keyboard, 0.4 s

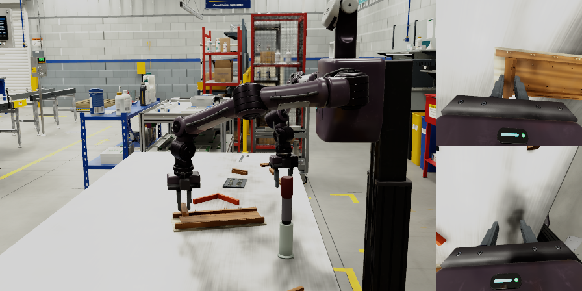R 265 521 1866, 0 100 0, 98 0 22, 46. L -124 511 1546, -1 100 8, 98 0 18, 21. Base. Camera 1336, 0 19 98, 100 1 0

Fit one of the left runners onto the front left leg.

L> a1 f7 w3 x21
